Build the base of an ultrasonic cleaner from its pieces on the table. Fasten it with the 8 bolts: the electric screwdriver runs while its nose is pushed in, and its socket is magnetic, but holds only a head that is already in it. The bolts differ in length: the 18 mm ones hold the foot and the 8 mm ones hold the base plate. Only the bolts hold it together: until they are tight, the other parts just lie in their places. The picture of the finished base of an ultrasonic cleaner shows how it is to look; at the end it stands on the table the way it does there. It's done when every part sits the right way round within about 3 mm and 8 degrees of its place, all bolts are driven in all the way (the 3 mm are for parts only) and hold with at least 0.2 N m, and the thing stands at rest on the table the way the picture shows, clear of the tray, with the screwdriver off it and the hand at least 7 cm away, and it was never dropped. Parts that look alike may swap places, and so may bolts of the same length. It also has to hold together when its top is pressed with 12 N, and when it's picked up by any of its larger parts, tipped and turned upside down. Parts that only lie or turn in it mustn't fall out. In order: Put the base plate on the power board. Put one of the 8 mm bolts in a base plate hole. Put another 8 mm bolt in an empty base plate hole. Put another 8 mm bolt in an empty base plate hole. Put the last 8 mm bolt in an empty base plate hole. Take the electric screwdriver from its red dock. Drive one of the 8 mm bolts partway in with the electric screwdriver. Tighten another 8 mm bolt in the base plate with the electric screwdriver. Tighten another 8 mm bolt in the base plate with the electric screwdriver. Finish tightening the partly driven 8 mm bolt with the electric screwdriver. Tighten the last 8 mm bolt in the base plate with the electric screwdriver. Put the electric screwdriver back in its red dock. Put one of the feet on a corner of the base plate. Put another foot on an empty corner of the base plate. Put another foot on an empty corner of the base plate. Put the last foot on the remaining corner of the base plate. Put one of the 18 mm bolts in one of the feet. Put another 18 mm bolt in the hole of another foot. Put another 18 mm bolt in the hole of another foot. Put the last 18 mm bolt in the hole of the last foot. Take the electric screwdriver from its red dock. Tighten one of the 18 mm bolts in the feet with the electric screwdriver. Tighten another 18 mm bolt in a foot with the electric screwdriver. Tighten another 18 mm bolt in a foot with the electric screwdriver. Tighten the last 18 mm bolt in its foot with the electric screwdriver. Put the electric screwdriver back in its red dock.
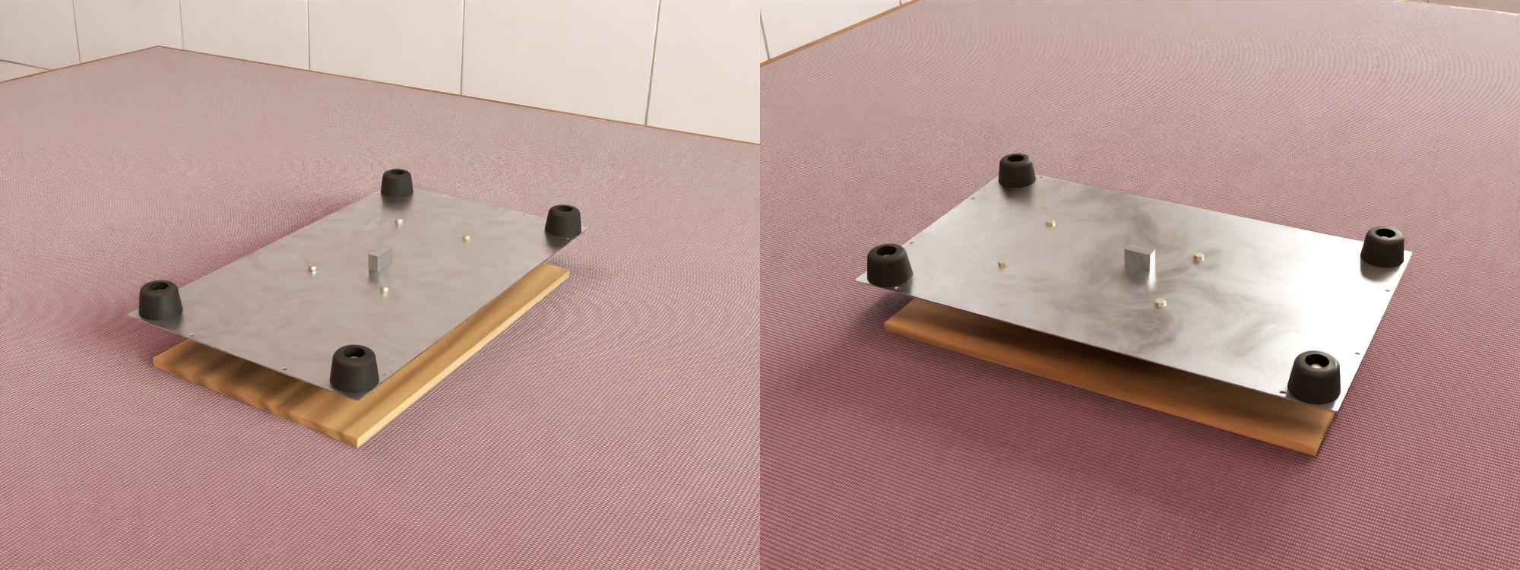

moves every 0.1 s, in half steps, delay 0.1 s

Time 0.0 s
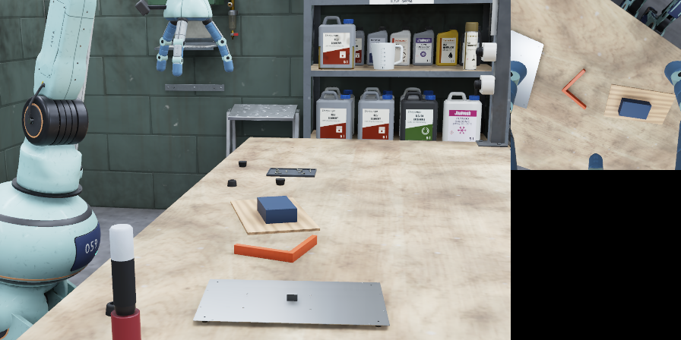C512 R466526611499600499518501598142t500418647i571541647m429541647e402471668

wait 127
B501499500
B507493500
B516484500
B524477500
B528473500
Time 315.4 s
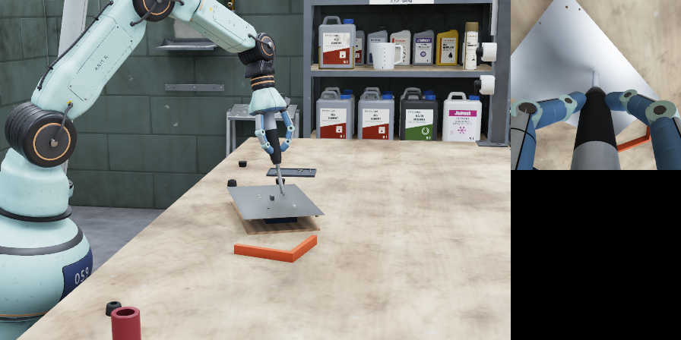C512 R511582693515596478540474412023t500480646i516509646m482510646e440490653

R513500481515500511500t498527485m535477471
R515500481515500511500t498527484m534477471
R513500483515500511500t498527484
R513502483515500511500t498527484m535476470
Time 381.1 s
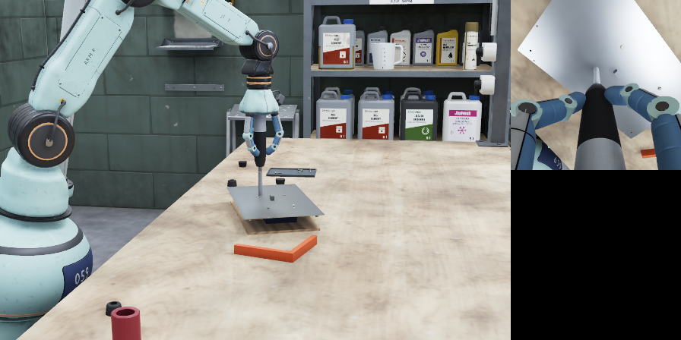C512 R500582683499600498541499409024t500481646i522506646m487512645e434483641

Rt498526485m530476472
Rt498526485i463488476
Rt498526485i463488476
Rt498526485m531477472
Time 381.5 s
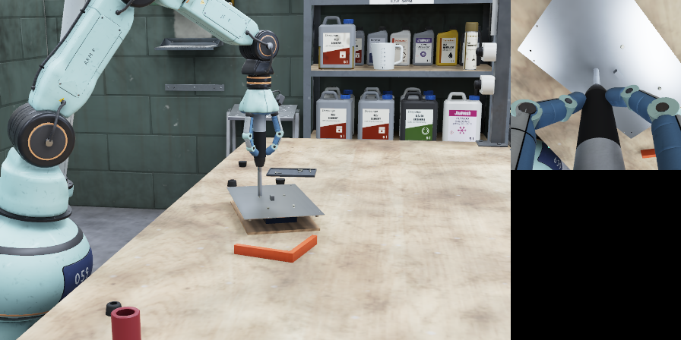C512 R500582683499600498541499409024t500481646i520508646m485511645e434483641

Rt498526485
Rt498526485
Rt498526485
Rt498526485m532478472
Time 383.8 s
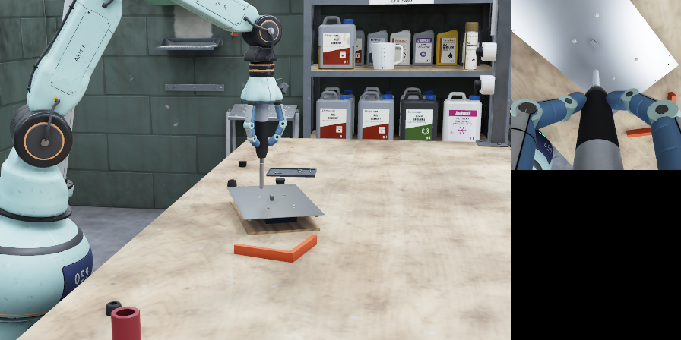C512 R502573662499600498541499409024t500481646i518510646m482509646e428478632

R506508450t498525486m535480472
R505508472t498525486
R503504488t498525486
R500500496t498525486
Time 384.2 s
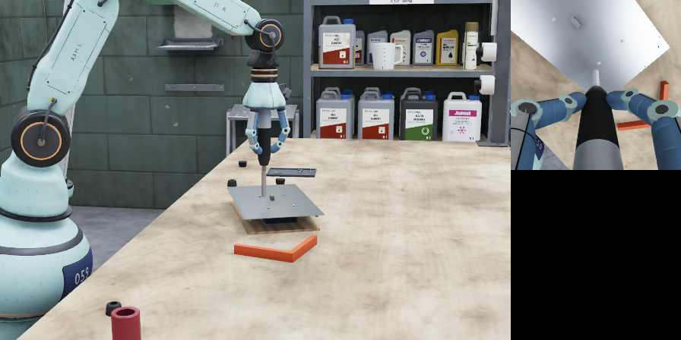C512 R503575655498600498541499409024t500481646i518510646m482509646e428478630

Rt498525486
R500498500t498525486
Rt498525486
Rt498525486i465484474
Rt498525486
Rt498525486
Rt498525486m535481472
Rt499525486
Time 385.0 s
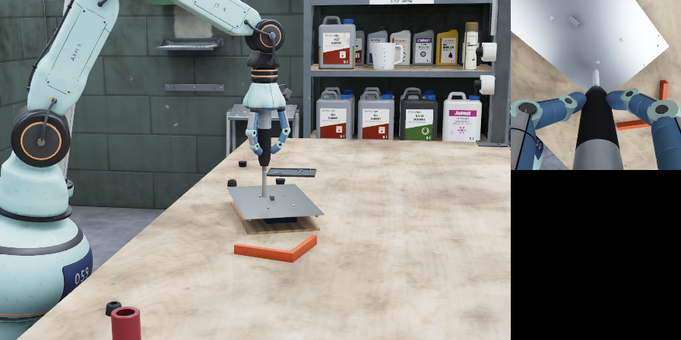C512 R503575654499600498541499409024t500481646i518510646m483510646e428478630

Rt499525486
Rt499525486
Rt499525486
Rt499525486
Rt499525486i464484474
R500502502t499525486
R502508502t499525486
R506514504500498498500t499525486
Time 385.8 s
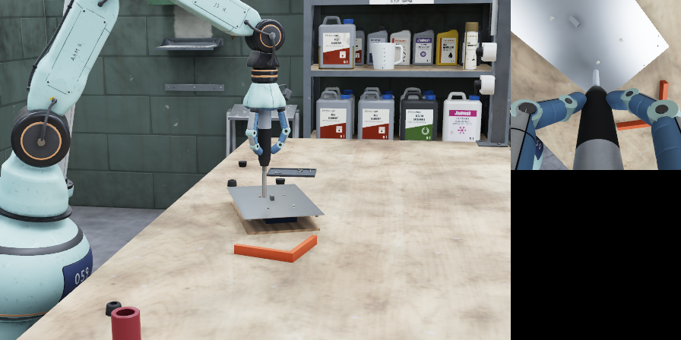C512 R503576655499600498541499409024t500481646i518510646m483510646e429478630

R508520506t499525486
R506520506t499525486
R504514504t499525486
R502510502t499525486
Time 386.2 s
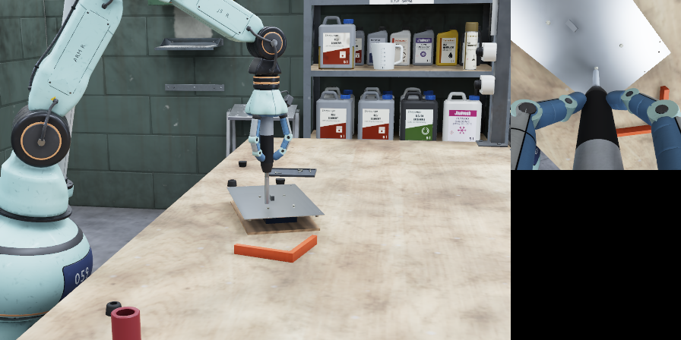C512 R505580656499600498542498409024t500481646i518510646m483510646e431480631

R500508500t499525486i464484473
R500506500t499525486
R500504500t499525486
R498504500t499525486
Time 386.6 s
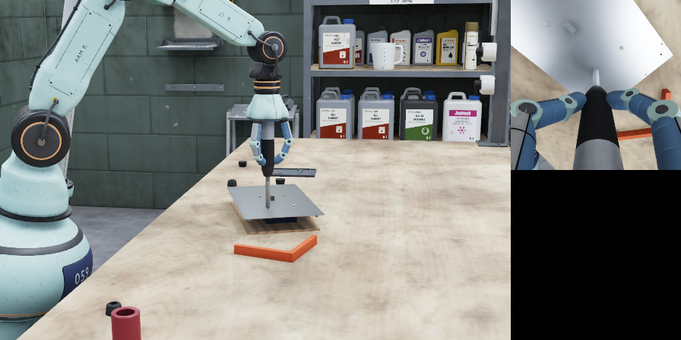C512 R505582656500600498542498409024t500481646i518510646m483510646e432480631

Rt499525486m535481472
R500502500t499525486
Rt499525486
Rt499525486
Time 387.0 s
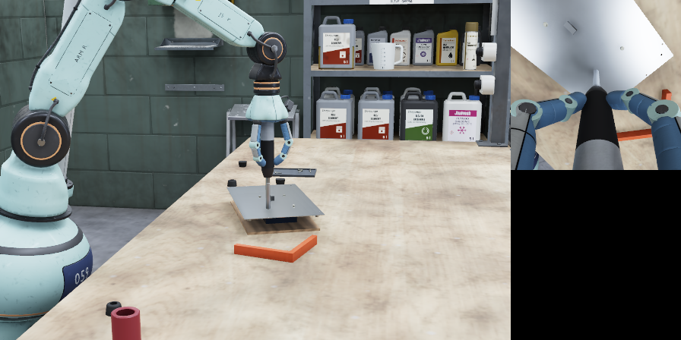C512 R505582656500600498542498409024t500481646i518510646m483510646e432480631

Rt499525486
Rt499525486
Rt499525486
R500504500t499525486
R500508500t499525486
R500510500t499525486m535482472
R500512500t499525486
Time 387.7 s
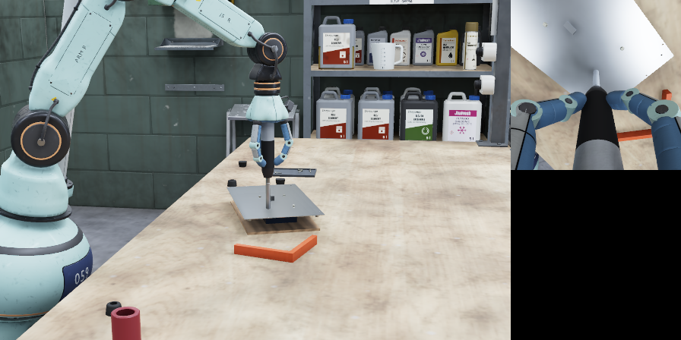C512 R505583656500600498542498409024t500481646i518510646m483510646e432480631

Rt499525486
R500510500t499524486
Rt499524486
Rt499524486
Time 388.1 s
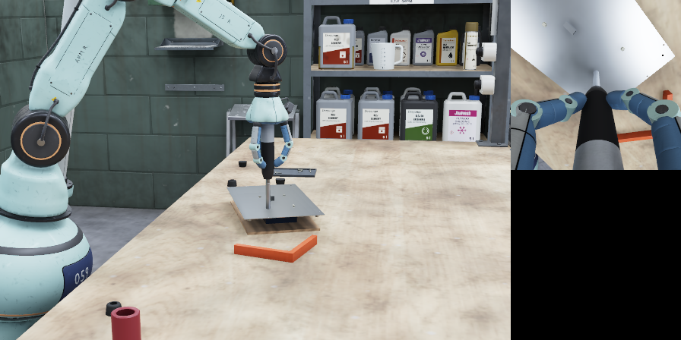C512 R505584656500600498542498409024t500481645i518510645m483510645e433480632

Rt499524487i463484473
Rt499524487
R500508498t499524486
R500510498t499524486
